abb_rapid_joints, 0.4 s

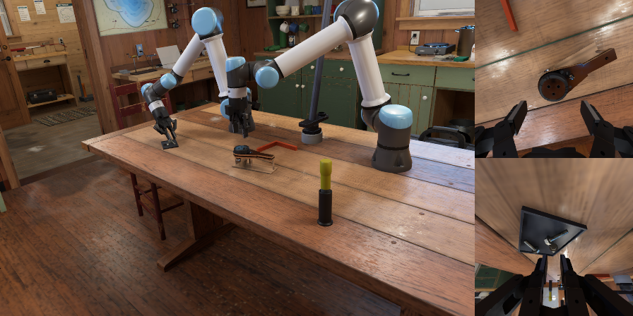R joints -57 13 125 105 66 31, 429 -565 48, 6 64 -77, -100 10 0, 20. L joints 41 18 98 116 91 -156, 415 -61 155, 1 0 -100, 29 96 1, 80. Camera 1416 995 641, -63 -68 -38, -71 70 -8
T_ROB_R: MoveAbsJ [-57.0,13.0,124.8,104.9,66.4,31.5], vmax, fine, tool0;
T_ROB_R: g_MoveTo 20.2;
T_ROB_L: MoveAbsJ [40.8,17.9,98.1,116.1,90.6,-156.3], vmax, fine, tool0;
T_ROB_L: g_MoveTo 80.5;

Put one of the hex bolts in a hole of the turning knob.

T_ROB_R: MoveAbsJ [-57.0,13.0,125.0,105.4,66.5,31.6], vmax, fine, tool0;
T_ROB_L: MoveAbsJ [40.8,17.5,97.2,114.5,90.6,-156.4], vmax, fine, tool0;
